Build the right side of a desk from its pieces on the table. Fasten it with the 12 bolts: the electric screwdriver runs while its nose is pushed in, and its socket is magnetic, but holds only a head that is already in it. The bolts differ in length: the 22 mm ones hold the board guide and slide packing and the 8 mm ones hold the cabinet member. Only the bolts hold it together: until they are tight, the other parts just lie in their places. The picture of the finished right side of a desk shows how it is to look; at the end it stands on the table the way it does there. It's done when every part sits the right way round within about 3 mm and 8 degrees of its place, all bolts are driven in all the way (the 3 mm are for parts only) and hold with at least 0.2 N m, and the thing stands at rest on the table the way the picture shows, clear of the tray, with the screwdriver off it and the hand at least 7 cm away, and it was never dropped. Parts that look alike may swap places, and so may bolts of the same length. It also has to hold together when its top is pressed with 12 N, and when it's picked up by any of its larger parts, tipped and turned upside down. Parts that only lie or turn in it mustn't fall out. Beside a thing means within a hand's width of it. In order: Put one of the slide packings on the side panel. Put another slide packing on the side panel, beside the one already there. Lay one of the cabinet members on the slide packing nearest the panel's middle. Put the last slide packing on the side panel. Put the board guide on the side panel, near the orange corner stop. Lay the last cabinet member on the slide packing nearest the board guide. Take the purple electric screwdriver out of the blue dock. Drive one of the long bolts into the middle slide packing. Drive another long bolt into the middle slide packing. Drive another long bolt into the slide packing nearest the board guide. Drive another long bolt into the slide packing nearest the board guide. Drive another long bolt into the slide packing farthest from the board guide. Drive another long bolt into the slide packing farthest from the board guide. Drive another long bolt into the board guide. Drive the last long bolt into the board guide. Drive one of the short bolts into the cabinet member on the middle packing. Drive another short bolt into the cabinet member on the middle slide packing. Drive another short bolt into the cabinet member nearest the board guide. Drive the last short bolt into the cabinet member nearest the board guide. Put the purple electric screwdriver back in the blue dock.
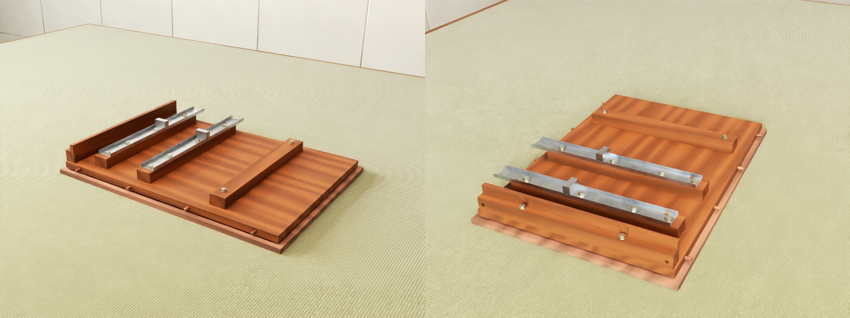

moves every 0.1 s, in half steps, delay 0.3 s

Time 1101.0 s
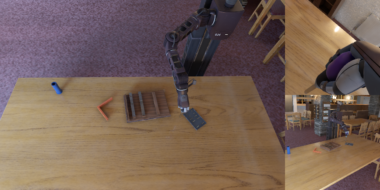C559 R569744372514599502504501400023t513521605i520555605m505557604r492536547l482535543e548690460

R572502485500540500500
R572500487498538500500e549492461
R572502489498538500500
R572502487498538500500
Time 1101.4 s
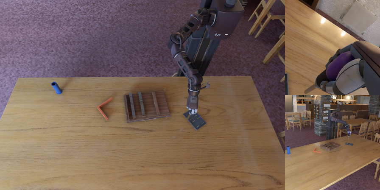C559 R585745368513599498476501403023t513521605i520555605m505557604r492536547l482535543e555688454

R564512487500536500500
R554518487500530500500t502518495
R540534493500522500500
R528542500498516500500
